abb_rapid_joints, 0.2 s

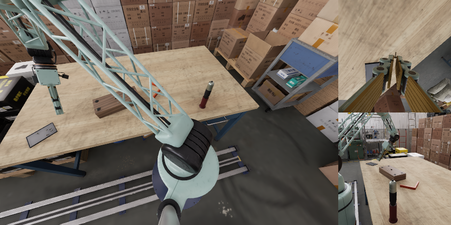R joints 2 47 89 34 66 83, 808 145 102, -25 52 -82, -91 15 38, 6. Torso joints 9. Base. Camera 16 149 668, 29 -49 -82, -86 -51 0
MoveAbsJ [2.0,47.1,89.1,33.9,66.5,82.7], vmax, fine, tool0;
g_MoveTo 5.9;
Set_torso [9.4];
Set_base [0.0,0.0,0.0];

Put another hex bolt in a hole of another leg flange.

MoveAbsJ [8.3,49.7,88.9,38.8,74.6,70.8], vmax, fine, tool0;
g_MoveTo 0.0;
